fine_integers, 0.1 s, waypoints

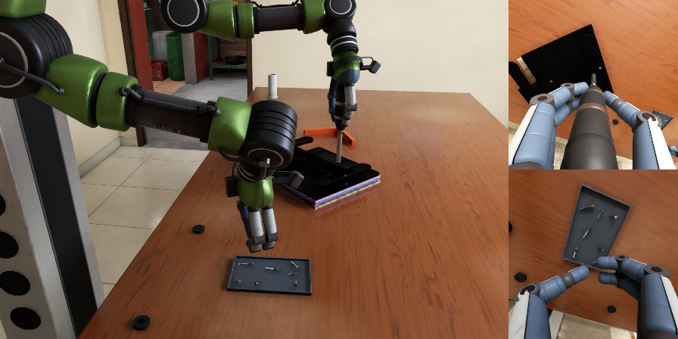R 361 -165 81, 0 0 -100, 35 -94 0, 10, tips 0 -14 130, 12 13 131, -12 13 131. L 565 180 194, 1 2 -100, 18 -98 -1, 20, tips 0 20 144, 12 -16 146, -12 -17 146. Base. Camera 378 -781 511, -2 90 -42, 100 2 -2
36129,-16466,8088,30891,5643,-28,1000,0,-1421,12964,1151,1284,13053,-1152,1293,13054,56507,18021,19385,-31143,-2854,-183,1966,0,2024,14419,1151,-1570,14573,-1151,-1735,14561,0,0,0

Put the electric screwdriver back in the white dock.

36101,-16455,8137,30902,5698,29,984,0,-1439,12960,1151,1295,13047,-1152,1317,13049,56540,17998,19464,-31179,-2921,-231,500,0,-974,12913,1151,534,13667,-1151,774,13448,9,-50,5
